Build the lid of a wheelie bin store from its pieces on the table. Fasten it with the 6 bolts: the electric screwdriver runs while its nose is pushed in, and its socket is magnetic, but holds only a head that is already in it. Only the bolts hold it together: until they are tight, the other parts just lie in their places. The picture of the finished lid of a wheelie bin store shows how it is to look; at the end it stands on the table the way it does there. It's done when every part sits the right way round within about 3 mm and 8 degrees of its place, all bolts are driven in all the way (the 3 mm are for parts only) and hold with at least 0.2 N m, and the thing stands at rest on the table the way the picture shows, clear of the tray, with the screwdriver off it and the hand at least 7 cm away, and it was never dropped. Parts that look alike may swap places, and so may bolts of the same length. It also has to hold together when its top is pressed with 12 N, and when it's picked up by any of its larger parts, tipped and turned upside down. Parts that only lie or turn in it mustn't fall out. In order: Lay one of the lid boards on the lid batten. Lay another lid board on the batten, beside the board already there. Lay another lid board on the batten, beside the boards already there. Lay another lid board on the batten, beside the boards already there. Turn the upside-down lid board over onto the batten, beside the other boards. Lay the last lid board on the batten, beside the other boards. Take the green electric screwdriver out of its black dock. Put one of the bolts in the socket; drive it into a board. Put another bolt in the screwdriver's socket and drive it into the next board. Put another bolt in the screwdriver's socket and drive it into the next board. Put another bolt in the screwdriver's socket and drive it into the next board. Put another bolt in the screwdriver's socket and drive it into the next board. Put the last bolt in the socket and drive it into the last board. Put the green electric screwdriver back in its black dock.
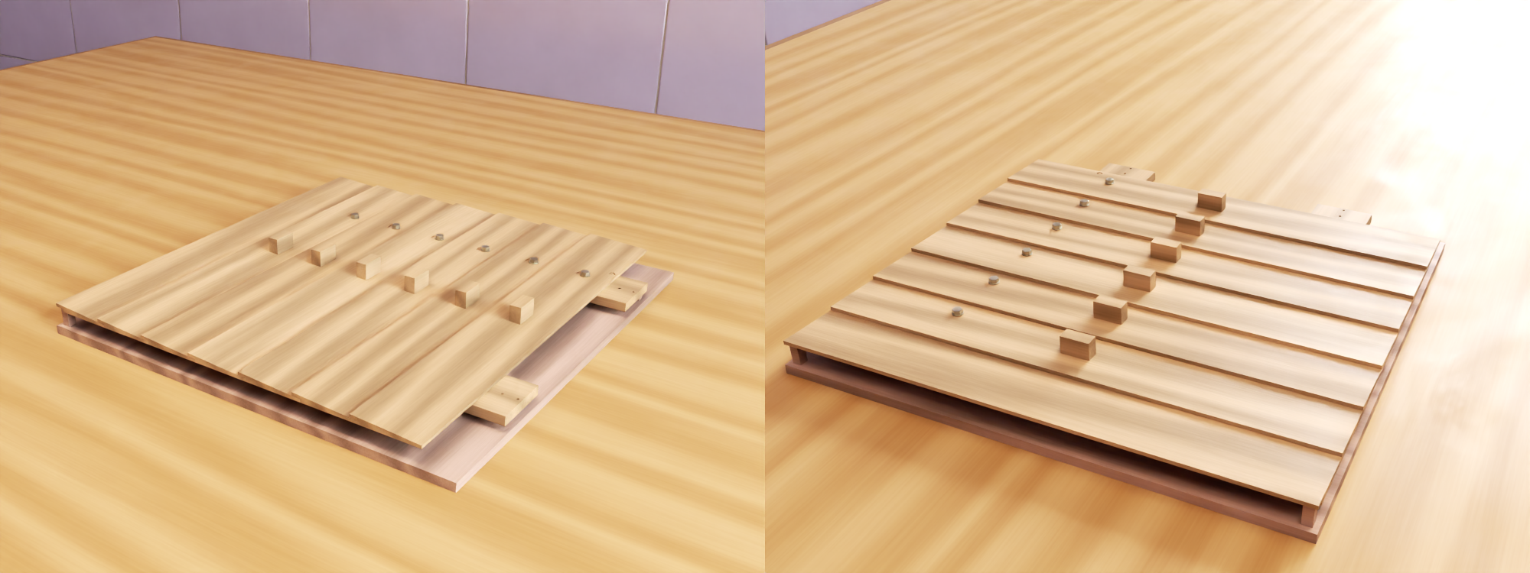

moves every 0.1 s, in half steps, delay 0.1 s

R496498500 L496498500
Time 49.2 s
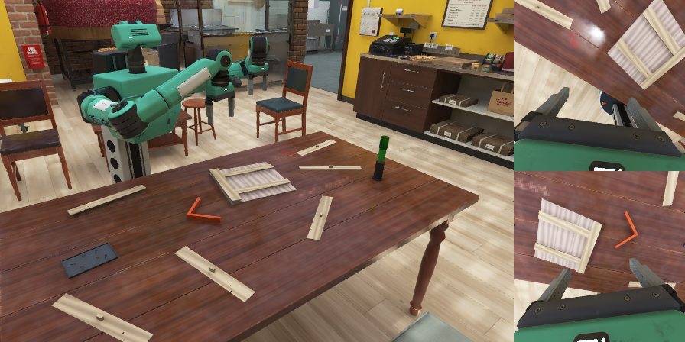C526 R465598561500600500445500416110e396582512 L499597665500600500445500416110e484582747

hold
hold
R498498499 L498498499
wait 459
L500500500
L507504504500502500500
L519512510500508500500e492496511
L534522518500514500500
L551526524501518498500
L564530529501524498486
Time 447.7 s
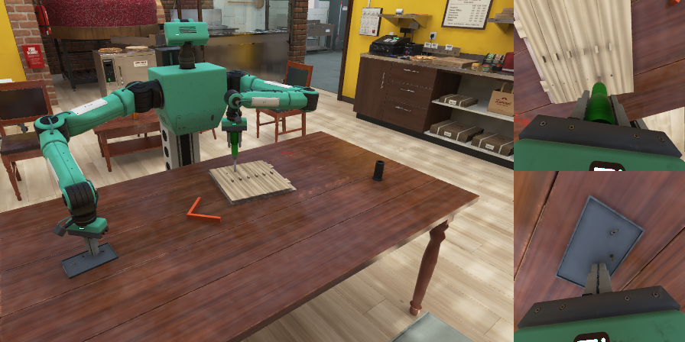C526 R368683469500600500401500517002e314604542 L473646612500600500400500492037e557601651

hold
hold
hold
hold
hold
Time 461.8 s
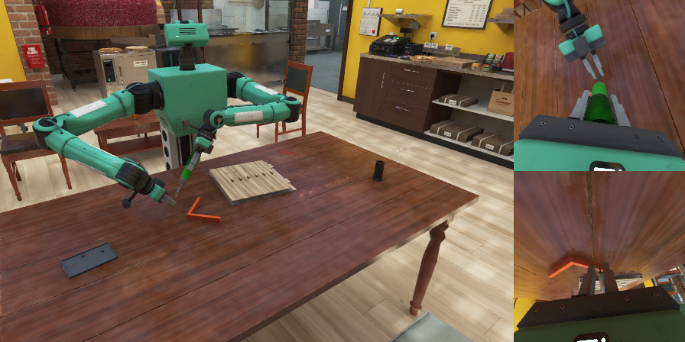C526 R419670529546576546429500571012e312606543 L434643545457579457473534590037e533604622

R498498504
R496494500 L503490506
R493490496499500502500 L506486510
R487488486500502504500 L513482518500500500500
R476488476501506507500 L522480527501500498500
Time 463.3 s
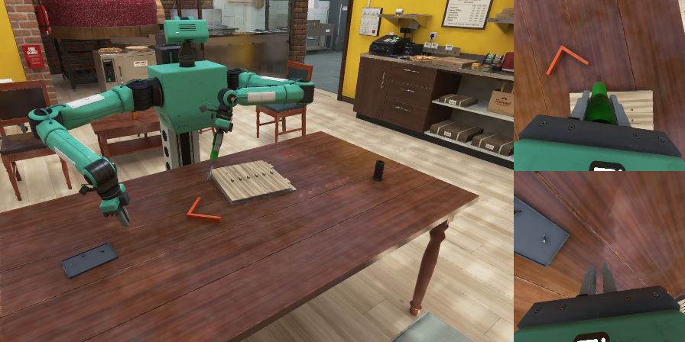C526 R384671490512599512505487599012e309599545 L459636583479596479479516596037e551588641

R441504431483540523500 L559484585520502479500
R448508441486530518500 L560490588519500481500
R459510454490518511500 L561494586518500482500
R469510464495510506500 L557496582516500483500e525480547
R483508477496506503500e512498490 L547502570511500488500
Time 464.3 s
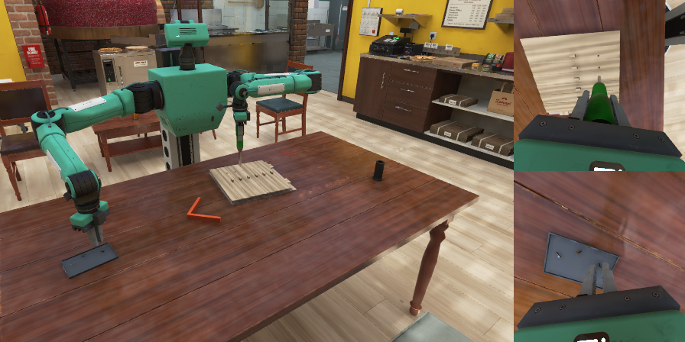C526 R371675473500600500532500595012e312599543 L480638616499600500482500598037e561582661

L506502505
hold
hold
hold
hold
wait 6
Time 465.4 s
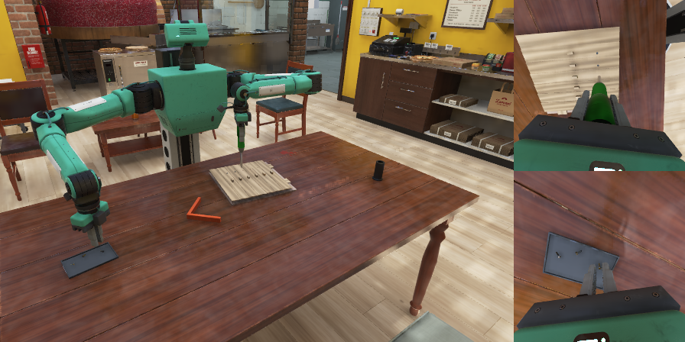C526 R371675473500600500531500595012e312599543 L480639616500600500482500598037e561583662

hold
hold
hold
hold
hold
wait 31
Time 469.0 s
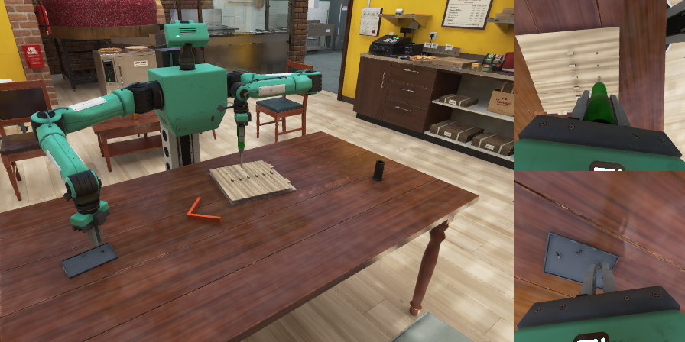C526 R371675473500600500531500595012e312599543 L480639616500600500482500598037e561583662

hold
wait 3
L503502504
L510510503e503502506
Re506502497 L510514503
L504512505
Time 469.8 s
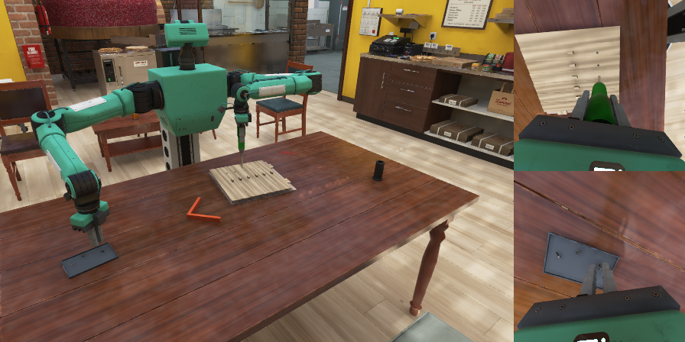C526 R371675473500600500531500595012e312599543 L482641616500600500482500598037e562583663

L500508504
L501504503
hold
L504498502
L504496502
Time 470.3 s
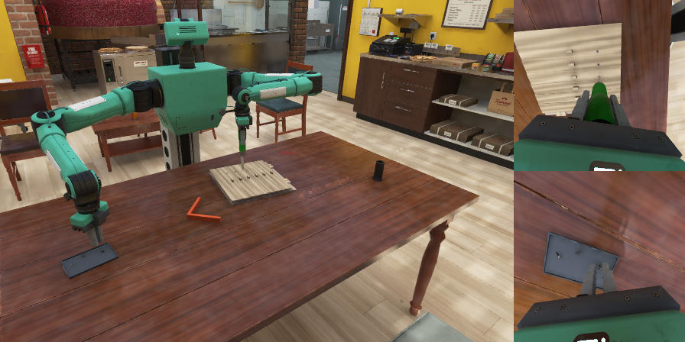C526 R371675473500600500531500595012e312599543 L482643616500600500482500598037e562584663

L503498506
L498498508
L494498508
L493498501
L496500495
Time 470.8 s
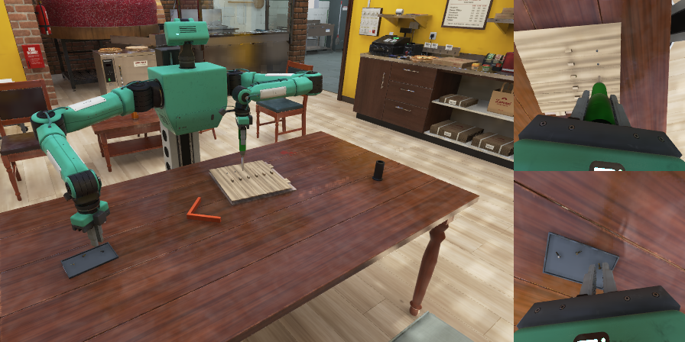C526 R371675473500600500531500595012e312599543 L482643617500600500482500598037e562584662

L503500495
L508500497
L508500502
L505498507
L500496509
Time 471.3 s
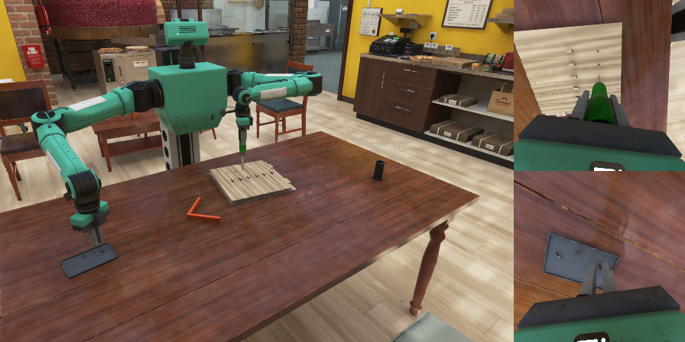C526 R371675473500600500531500595012e312599543 L482643616499600501482499598037e563585663

L496498507
L496498503
L500500500
hold
hold
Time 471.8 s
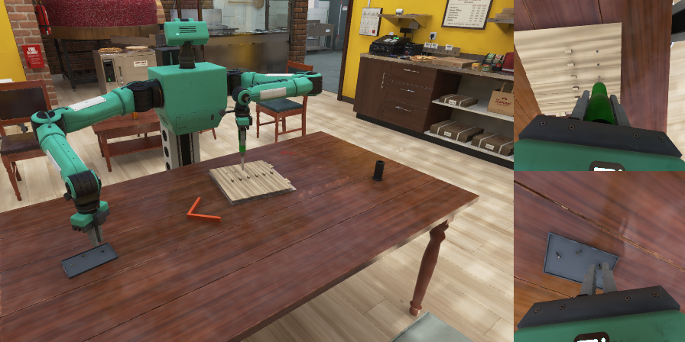C526 R371675473500600500531500595012e312599543 L482644616500600500482500598037e562585663

hold
hold
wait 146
L499498502
R500502500 L499502502
R500508500500498500503 L499506502
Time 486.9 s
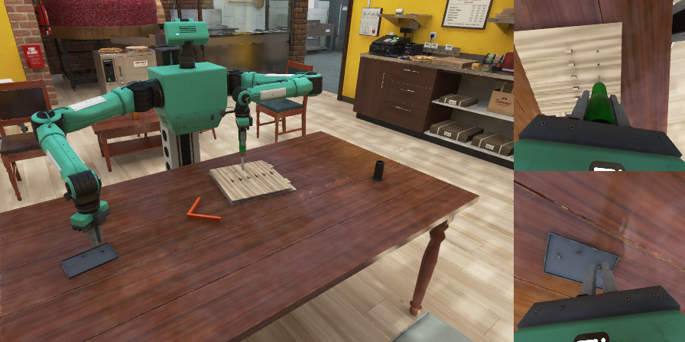C526 R371675473500600500531500595012e312600543 L482644616500600500482500598037e562585662

R504518502 L499506502
R504524502500500500495 L499508502
R504524502 L501510503
R502520501 L501510503
R502514501 L501508503
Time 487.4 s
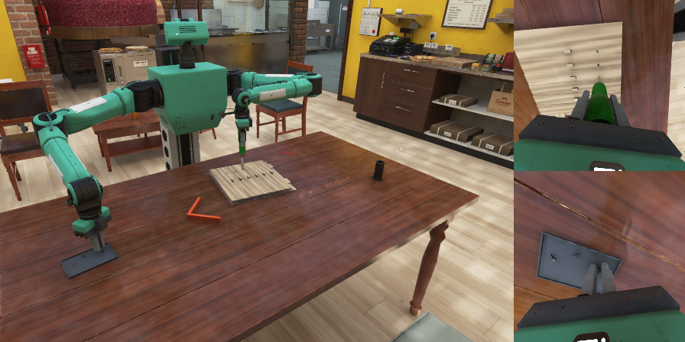C526 R371681473500600500531500595010e314601542 L482645616500600501482499598037e562586662

R502510501
R502506501 L501510503
hold
hold
R501502503500500500490
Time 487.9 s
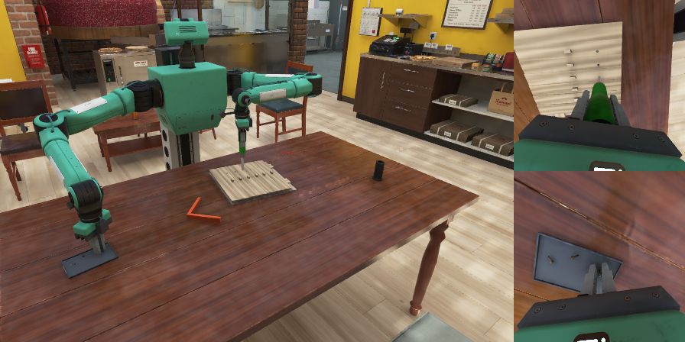C526 R371683472500600500531500595010e314602542 L482645616500600500482500598037e562586662

hold
hold
hold
hold
hold
